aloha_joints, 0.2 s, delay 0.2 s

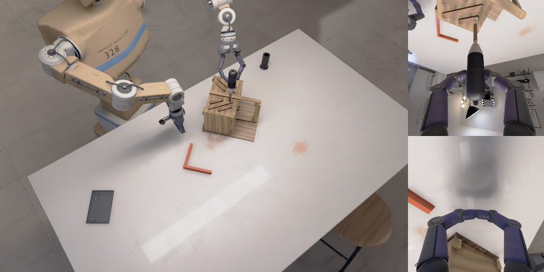R joints 79 -3 -100 57 -73 -1 -2, 416 -57 800, -4 8 -100, -88 46 7, 0, tips 0 -7 129, 0 6 130. L joints 109 20 -93 66 -58 12 8, 600 97 1113, 44 -48 -76, 73 69 -1, 28, tips 0 22 145, 0 -23 146. Torso joints 509. Base. Camera 996 -780 2135, -28 47 -84, 85 52 0
[1.898, 0.350, -1.621, 1.151, -1.012, 0.211, 0.136, 0.22, 0.000, 0.022, 0.145, 0.000, -0.023, 0.146, 1.378, -0.048, -1.739, 0.992, -1.273, -0.021, -0.043, 0.00, 0.000, -0.007, 0.129, 0.000, 0.006, 0.130, 0.509, 0.000, 0.000, 0.000]

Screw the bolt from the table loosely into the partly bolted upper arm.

[1.948, 0.400, -1.543, 1.359, -1.087, 0.204, 0.214, 0.10, 0.000, -0.007, 0.131, 0.000, 0.017, 0.125, 1.318, 0.347, -1.572, 1.582, -1.064, -0.179, 0.017, 0.00, 0.000, -0.004, 0.127, 0.000, 0.002, 0.128, 0.510, 0.000, 0.000, 0.000]
